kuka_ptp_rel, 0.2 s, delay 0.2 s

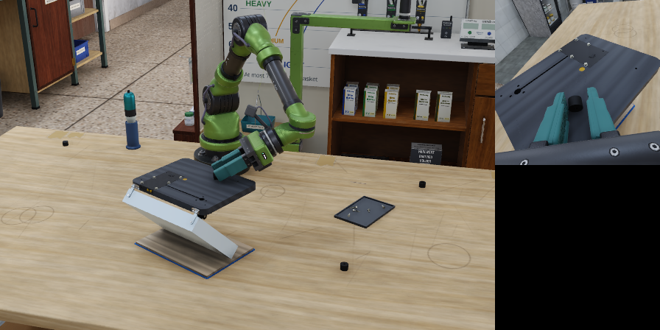R joints -40 35 2 93 -93 103 -82, 433 129 188, 39 -80 -45, -90 -43 0, 27. Camera 1824 575 840, -88 -24 -40, -26 97 -1

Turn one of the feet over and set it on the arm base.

PTP_REL {A1 8.23, A2 -3.54, A3 3.98, A4 -1.09, A5 12.95, A6 -6.81, A7 -6.07}
